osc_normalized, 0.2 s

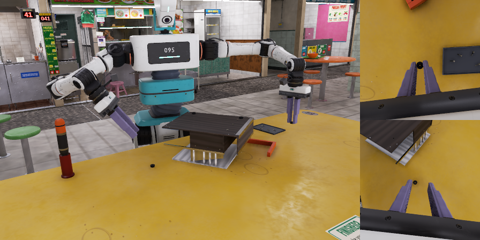R 479 -227 154, 13 60 -79, 97 -26 -4, 39. L 389 522 87, 0 0 -100, -90 -44 0, 16. Base. Camera 1507 -321 500, -93 25 -29, 27 96 -4

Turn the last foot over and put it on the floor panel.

[-0.016, 0.084, -0.187, -0.307, 0.090, -0.030, 0.60, 0.109, -0.248, 0.096, 0.002, 0.000, 0.061, 0.81, 0.000, 0.000, 0.000]
